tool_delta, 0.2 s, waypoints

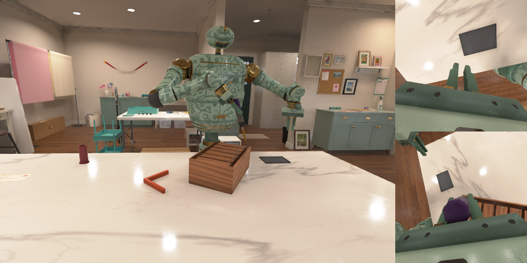R 210 122 985, 67 74 -5, -8 0 -100, 30. L 538 229 1116, -1 100 0, -93 -1 38, 13. Base. Camera 417, 1 23 97, 100 -2 0

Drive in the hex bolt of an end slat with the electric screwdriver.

R491500509500500500470 L500500500 B500500500
